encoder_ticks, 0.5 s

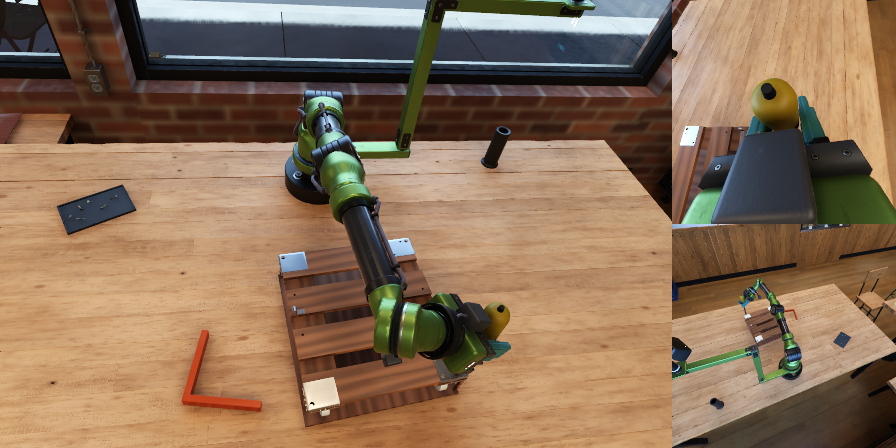R joints 4 67 28 27 -10 116 -134, 561 191 207, -20 79 -57, 97 25 1, 40. Camera 837 -120 778, -66 14 -74, 12 99 8
2099,2813,2363,2352,1936,3371,519,40

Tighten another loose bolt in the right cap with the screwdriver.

2099,2817,2363,2353,1937,3369,519,24
